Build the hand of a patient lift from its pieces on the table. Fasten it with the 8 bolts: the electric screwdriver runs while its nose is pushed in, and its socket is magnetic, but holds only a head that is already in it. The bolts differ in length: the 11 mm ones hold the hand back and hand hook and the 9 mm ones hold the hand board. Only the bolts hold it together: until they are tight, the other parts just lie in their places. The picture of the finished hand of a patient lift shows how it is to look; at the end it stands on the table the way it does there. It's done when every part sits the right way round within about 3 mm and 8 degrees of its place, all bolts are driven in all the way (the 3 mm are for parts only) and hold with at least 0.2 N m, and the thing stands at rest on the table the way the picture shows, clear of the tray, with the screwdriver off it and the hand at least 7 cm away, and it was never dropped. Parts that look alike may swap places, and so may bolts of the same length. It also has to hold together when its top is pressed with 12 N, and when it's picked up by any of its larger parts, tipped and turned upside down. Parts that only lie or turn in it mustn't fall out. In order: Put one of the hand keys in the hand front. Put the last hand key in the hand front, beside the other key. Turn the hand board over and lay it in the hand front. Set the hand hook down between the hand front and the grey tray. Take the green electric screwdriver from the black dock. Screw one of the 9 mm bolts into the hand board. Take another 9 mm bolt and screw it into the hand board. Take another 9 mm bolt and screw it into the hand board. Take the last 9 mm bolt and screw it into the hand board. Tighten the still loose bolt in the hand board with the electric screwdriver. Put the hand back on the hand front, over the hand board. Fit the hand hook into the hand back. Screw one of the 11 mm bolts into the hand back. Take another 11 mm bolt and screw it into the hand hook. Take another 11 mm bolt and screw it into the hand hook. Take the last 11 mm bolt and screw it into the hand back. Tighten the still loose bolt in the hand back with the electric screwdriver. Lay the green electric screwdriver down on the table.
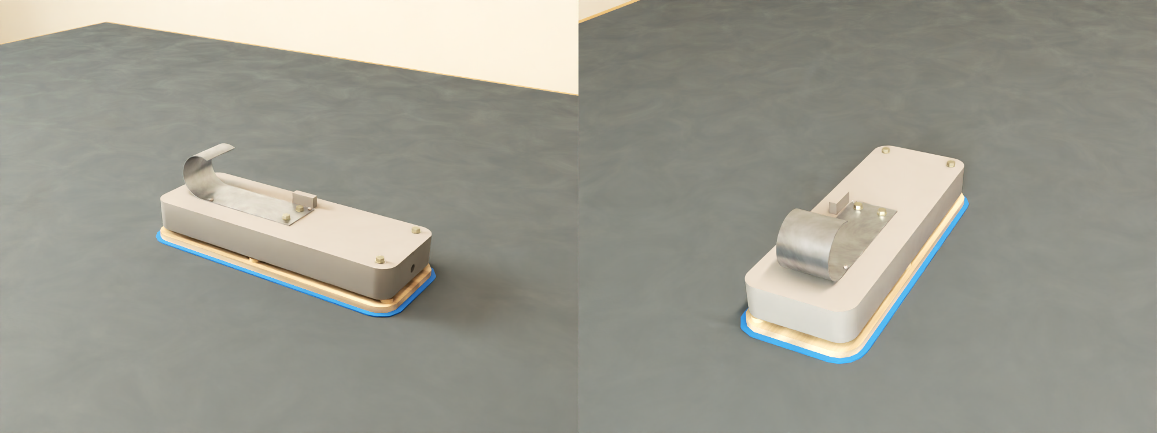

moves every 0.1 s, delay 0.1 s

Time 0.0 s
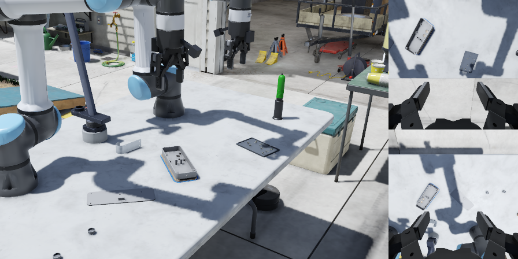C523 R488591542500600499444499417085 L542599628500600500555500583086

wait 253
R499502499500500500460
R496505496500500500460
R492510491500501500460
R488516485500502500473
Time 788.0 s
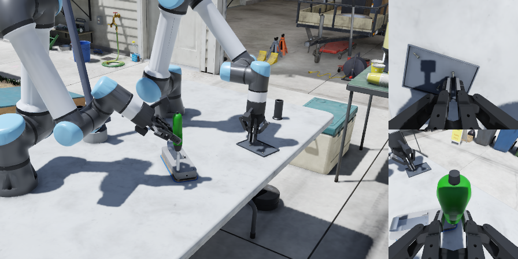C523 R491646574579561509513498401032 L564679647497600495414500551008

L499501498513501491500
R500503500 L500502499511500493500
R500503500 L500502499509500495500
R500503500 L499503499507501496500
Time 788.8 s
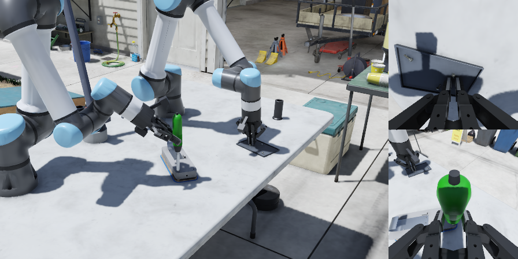C523 R491647574579560509513498401032 L564681647511598518415500553008

L500502500
R500503500
hold
hold
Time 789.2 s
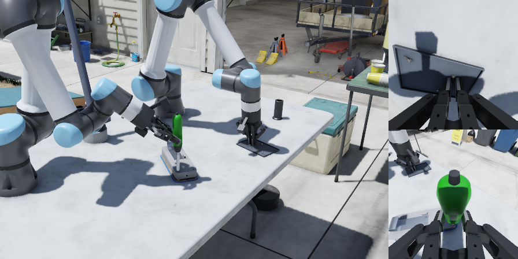C523 R491647574579560509513498401032 L564682647511598518415500553008

R500503500
hold
hold
R500503500
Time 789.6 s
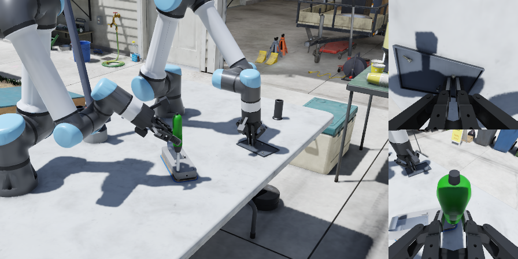C523 R491647574579560509513498401032 L564682647511598518415500553008

hold
hold
R500503500
hold
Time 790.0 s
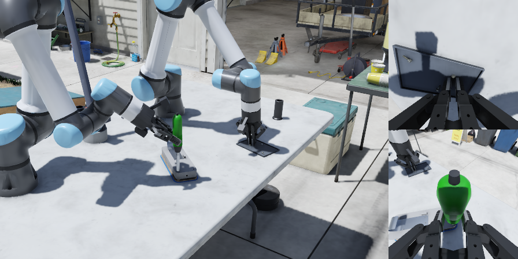C523 R491647574579561510513498401032 L564682647511598518415500553008

hold
hold
hold
hold
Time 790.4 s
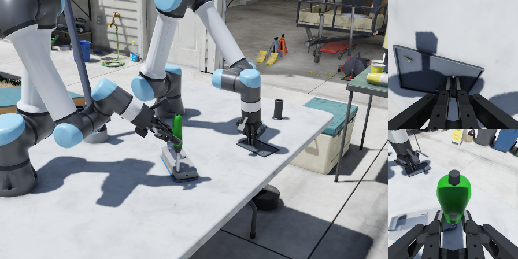C523 R491648574579561510513498401032 L564682647511598518415500553008

R500502500500499501500
R500501500500498501500
R499501500500497501500
R499500500500497501500
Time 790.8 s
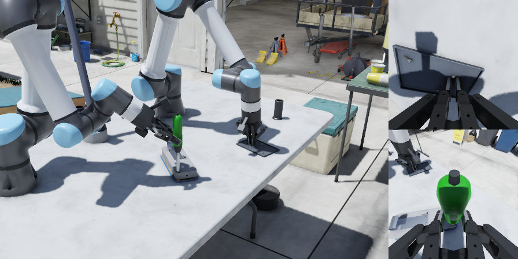C523 R491647574579561511515498401032 L564682647511598518415500553008

R499500500500498501500
R500500500500498501500
hold
hold
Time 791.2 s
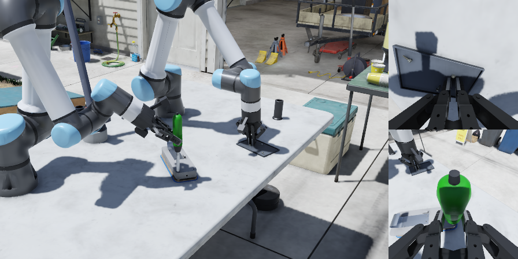C523 R491647574578561514519498402032 L564682647511598518415500553008

hold
hold
hold
hold
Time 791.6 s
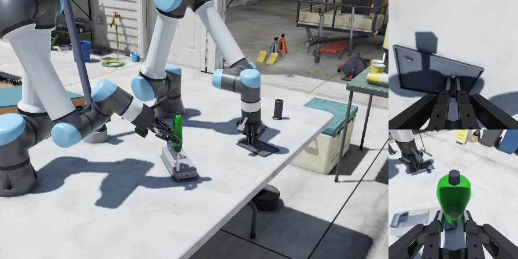C523 R491647574578561514519498402032 L564682647511598518415500553008

hold
hold
hold
hold
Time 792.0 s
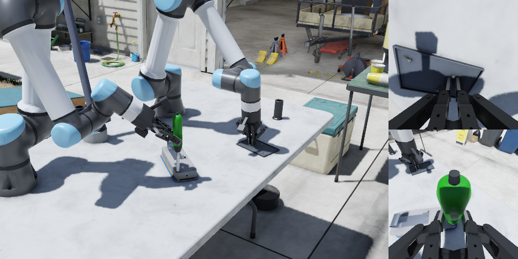C523 R491647574578561514519498402032 L564682647511598518415500553008

hold
hold
hold
hold
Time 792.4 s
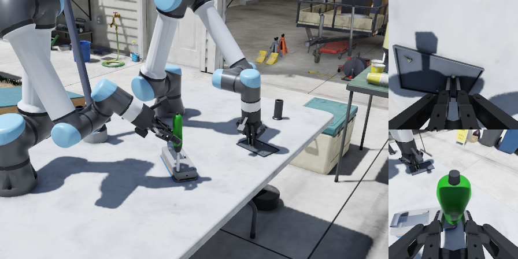C523 R491647574578561514519498402032 L564682647511598518415500553008

hold
hold
hold
hold
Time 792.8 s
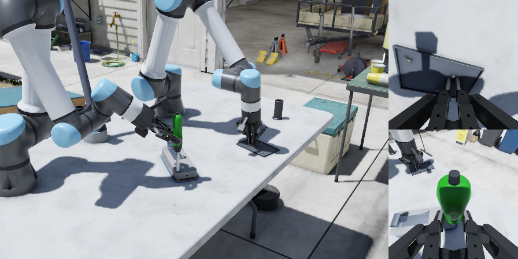C523 R491647574578561514519498402032 L564682647511598518415500553008

hold
hold
hold
hold
